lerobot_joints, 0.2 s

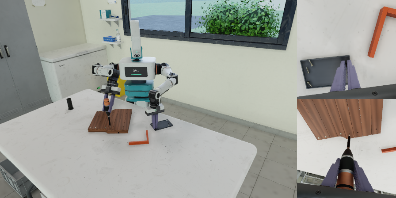R joints 107 9 -95 57 -104 82 -117, 696 -104 185, 52 -14 -84, 26 96 0, 36. L joints 93 20 -95 46 -85 89 58, 626 216 19, 0 -1 -100, 53 -85 1, 7. Torso joints 206. Base. Camera 1914 384 875, -89 -14 -44, -14 99 -4
{"right_j1.pos": 106.9, "right_j2.pos": 9.4, "right_j3.pos": -94.8, "right_j4.pos": 56.6, "right_j5.pos": -103.9, "right_j6.pos": 82.2, "right_j7.pos": -117.2, "right_grip.pos": 28, "left_j1.pos": 92.6, "left_j2.pos": 20.2, "left_j3.pos": -94.7, "left_j4.pos": 46.1, "left_j5.pos": -85.4, "left_j6.pos": 88.8, "left_j7.pos": 58.0, "left_grip.pos": 5, "t1.pos": 205.5, "forward.pos": 0.0, "left.pos": 0.0, "turn_left.pos": 0.0}

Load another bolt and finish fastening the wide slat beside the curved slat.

{"right_j1.pos": 107.0, "right_j2.pos": 9.4, "right_j3.pos": -94.8, "right_j4.pos": 56.7, "right_j5.pos": -103.9, "right_j6.pos": 82.4, "right_j7.pos": -117.2, "right_grip.pos": 0, "left_j1.pos": 92.7, "left_j2.pos": 21.3, "left_j3.pos": -94.8, "left_j4.pos": 47.4, "left_j5.pos": -85.4, "left_j6.pos": 88.7, "left_j7.pos": 65.2, "left_grip.pos": 5, "t1.pos": 205.6, "forward.pos": 0.0, "left.pos": 0.0, "turn_left.pos": 0.0}
